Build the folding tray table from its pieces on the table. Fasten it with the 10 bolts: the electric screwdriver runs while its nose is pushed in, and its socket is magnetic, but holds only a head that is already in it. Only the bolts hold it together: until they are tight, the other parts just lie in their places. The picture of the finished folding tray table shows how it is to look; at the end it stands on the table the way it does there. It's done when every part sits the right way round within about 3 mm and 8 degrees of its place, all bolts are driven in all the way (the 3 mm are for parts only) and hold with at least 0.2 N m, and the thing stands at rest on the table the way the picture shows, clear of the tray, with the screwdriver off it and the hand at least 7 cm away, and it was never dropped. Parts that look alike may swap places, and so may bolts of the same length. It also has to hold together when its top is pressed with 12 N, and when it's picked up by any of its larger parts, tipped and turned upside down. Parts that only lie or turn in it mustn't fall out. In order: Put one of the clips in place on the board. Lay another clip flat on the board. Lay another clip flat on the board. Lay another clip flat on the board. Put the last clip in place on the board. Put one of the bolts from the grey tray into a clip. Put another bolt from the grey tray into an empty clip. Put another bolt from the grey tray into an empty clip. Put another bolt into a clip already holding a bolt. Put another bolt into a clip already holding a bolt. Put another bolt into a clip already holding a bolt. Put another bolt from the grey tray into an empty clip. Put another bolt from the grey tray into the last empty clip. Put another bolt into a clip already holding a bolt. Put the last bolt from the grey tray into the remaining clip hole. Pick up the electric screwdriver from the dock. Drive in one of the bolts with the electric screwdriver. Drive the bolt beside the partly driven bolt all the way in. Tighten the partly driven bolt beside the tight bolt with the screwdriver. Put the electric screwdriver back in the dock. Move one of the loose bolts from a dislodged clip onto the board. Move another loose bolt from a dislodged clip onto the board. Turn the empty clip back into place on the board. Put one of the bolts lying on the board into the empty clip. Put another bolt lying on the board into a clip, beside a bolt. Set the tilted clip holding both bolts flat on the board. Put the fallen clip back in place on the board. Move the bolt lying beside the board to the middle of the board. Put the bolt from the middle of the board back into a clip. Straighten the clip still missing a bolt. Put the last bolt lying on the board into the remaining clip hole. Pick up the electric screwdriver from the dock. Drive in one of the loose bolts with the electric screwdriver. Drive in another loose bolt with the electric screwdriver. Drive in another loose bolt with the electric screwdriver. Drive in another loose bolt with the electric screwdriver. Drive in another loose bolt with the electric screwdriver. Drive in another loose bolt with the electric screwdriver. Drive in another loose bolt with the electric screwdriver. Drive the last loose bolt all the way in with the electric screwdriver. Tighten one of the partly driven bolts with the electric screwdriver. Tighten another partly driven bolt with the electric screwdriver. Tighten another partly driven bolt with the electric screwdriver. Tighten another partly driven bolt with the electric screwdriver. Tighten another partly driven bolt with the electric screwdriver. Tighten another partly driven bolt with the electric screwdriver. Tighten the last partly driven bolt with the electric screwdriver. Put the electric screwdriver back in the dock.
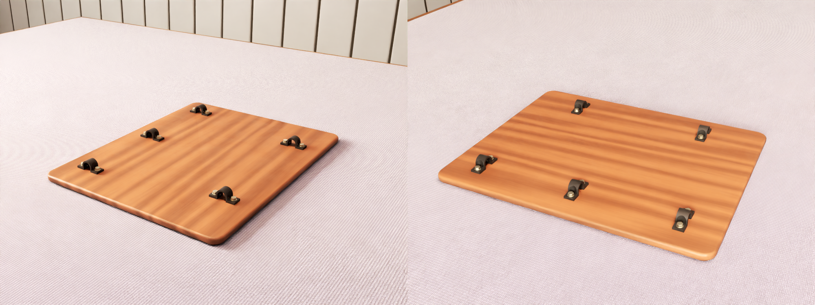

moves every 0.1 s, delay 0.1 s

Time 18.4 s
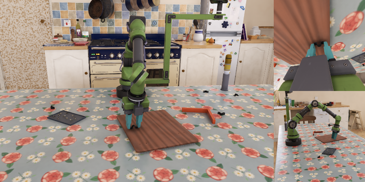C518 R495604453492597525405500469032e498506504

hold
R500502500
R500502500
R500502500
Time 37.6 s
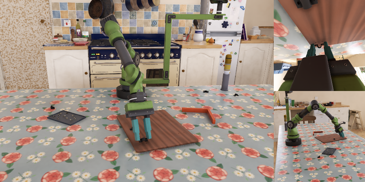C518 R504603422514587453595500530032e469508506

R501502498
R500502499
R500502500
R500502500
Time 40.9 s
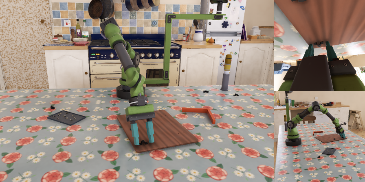C518 R505605420515587454595500530036e469510504

R499500499500500500500
R500501500
hold
hold
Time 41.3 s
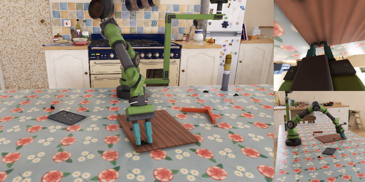C518 R505605420515587453595500530032e469510504

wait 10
R500501501
R500501502
hold
hold
R500501501
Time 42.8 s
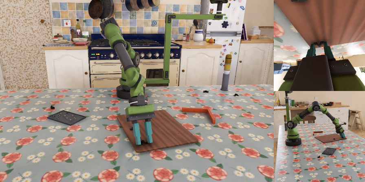C518 R505605420515587453595500530032e469510504

R500502501500500500514
R500501501500500500512
hold
hold
hold
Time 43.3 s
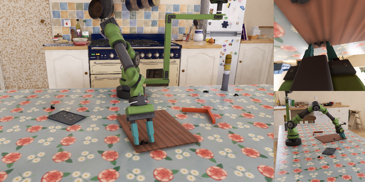C518 R505605421515587453595500530045e469509504

hold
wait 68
Re490507498
Re483511498
Re482513498
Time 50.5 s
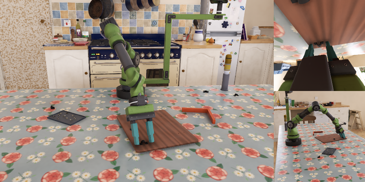C518 R505605421515587453595500530044e467510504

Re482514498
R500499500e485512499
R500495499
R500487499
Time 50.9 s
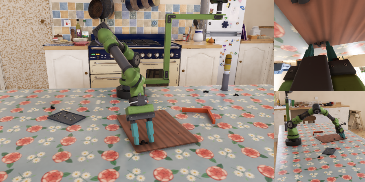C518 R505605421515587454595500530044e460515504

R499477500
R496473500499501500500
R490478500497502500500
R480486500494504500500
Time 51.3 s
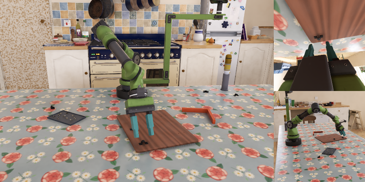C518 R504595421514587452596500529044e459510508

R466493501491507501500
R456496503489509501500e495482520
R449497506489511502500
R446498509490512502500e500481521
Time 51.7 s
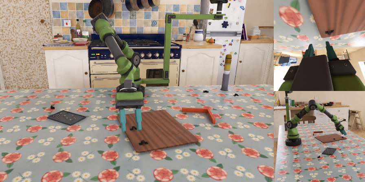C518 R489592422507580440598505518044e457503516

R445498513491512502500
R444499516493512502500
R445500518494512503500e483496520
R446501521496512503500e492493518
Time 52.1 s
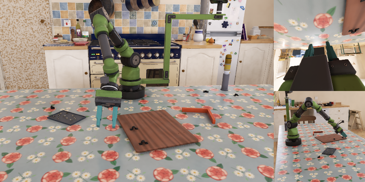C518 R465592428493572431599510500044e452499525

R447500524499513503500e501489516
R447500527501513502500e504488516
R449500529503513501500
R451500531505513501500
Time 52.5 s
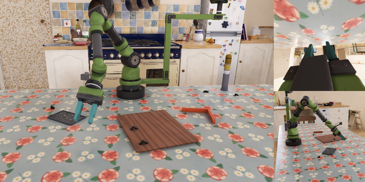C518 R443592439478571433597513482044e453494532

R454501533507512500500
R461501530507510499500
R474500521505507499500
R485501514504505499500
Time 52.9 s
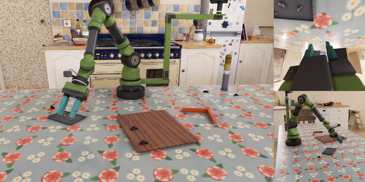C518 R426592451469576442594515469044e457491535

R489502512504504499500
R490504512504504498500e523497487
R489502512503504498500e530498482
R489500510503503499500e532500480
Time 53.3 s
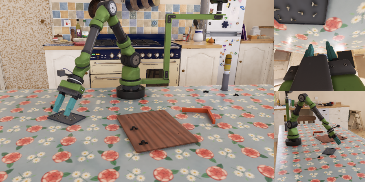C518 R420593458467580450592514463044e467489530

R486499512503504499500e530503480
R481501520506506497500
R476501528509508496500
R473502534512510494500
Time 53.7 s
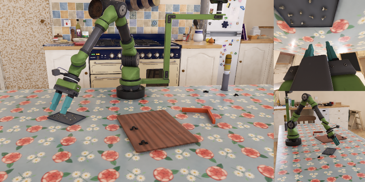C518 R414593465467584457590514458044e478491522

R470501541515512490500
R470501548518513487500
R473501553520513484500
R477502555520514481500
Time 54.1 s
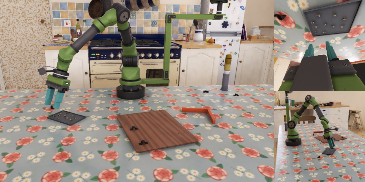C518 R402593483477596483584511446044e476497514

R482502555520514479500
R486501551519512478500
R491500541516510480500
R495502529512507484500
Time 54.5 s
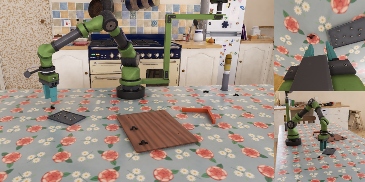C518 R395594505507599512574503433044e459507511

R498507517507504490500
R500510508
R500510502501501499500
R500508500
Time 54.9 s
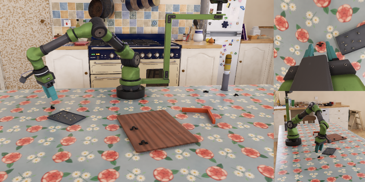C518 R394596512520596519571500429044e453511511

R500505500500500500500
hold
R500500500
hold
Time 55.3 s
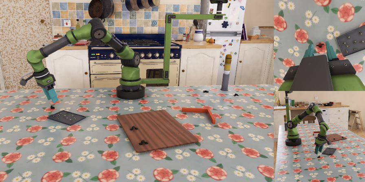C518 R394598511520596520570500429044e453512511

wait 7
R500502500
R499506499500499500500
R498509498500498500500
R497510497500498500500
